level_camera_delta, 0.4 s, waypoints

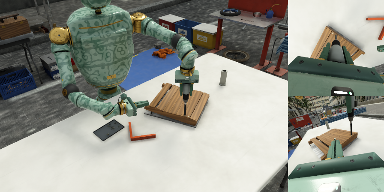R -33 751 1018, 91 11 39, 40 0 -92, 2. L 173 689 1004, 0 100 0, -99 0 11, 36. Base. Camera 893, -3 57 82, 100 6 0

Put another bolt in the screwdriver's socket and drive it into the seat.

R500500500500500500498 L499497500500500500490
